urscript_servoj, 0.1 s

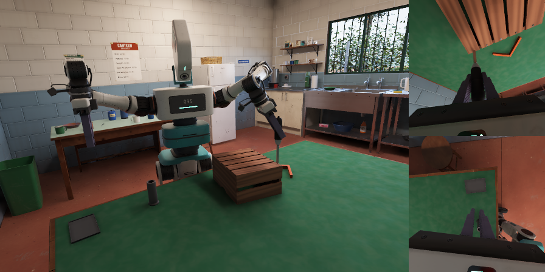R joints 127 62 -108 76 -77 108 103, 461 -460 328, 0 0 -100, -100 0 0, 14. L joints 125 28 -124 84 96 -94 120, 547 303 278, 13 49 -86, -96 27 0, 31. Torso joints 330. Base. Camera 1371 -314 555, -92 30 -26, 32 95 -5
servoj([2.2188, 1.0905, -1.8862, 1.3349, -1.3450, 1.8928, 1.8039]) # right
rq_move(227) # right
servoj([2.1773, 0.4821, -2.1662, 1.4641, 1.6780, -1.6477, 2.0905]) # left
rq_move(193) # left
set_torso([0.330])
set_base([0.000, 0.000, 0.0000])

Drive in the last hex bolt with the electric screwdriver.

servoj([2.2164, 1.0885, -1.8870, 1.3335, -1.3449, 1.8908, 1.8039]) # right
servoj([2.1776, 0.4807, -2.1824, 1.4701, 1.6841, -1.6284, 2.0963]) # left
rq_move(255) # left
